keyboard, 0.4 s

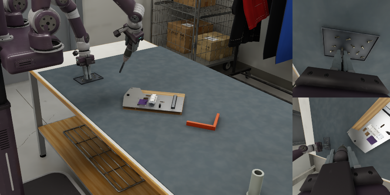R -59 549 1635, -11 84 53, 66 46 -59, 39. L -317 821 1873, 11 98 -16, 80 1 60, 8. Base. Camera 845, 1 45 89, 100 -2 0

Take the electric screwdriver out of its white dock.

R> x10 L> d1 f4 q1
